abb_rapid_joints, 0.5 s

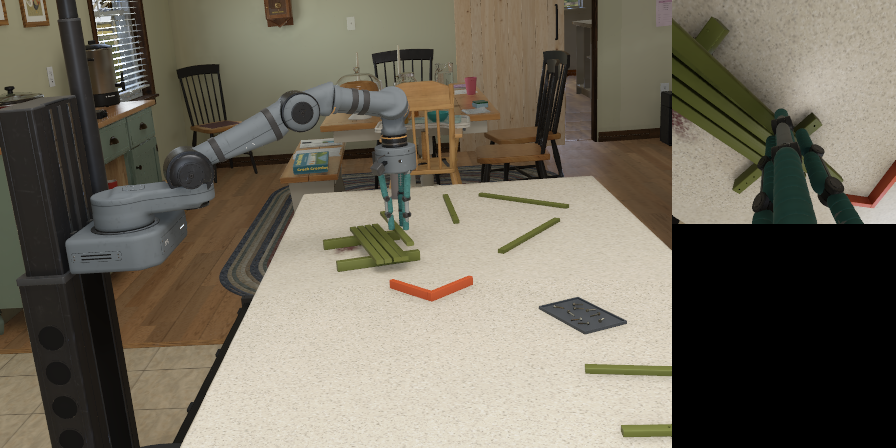R joints -16 -5 61 41 -28 93 -110, 681 225 84, 0 -1 -100, 97 23 0, 27. Torso joints 670. Base. Camera 715 -1694 631, -10 96 -27, 99 8 -8
MoveAbsJ [-16.0,-5.2,61.3,40.7,-28.0,93.3,-109.7], vmax, fine, tool0;
g_MoveTo 27.2;
Set_torso [669.5];
Set_base [0.0,0.0,0.0];

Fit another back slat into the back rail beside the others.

MoveAbsJ [-17.1,-4.9,64.1,36.3,-28.9,95.5,-111.8], vmax, fine, tool0;
g_MoveTo 0.3;
Set_base [0.0,0.2,0.0];
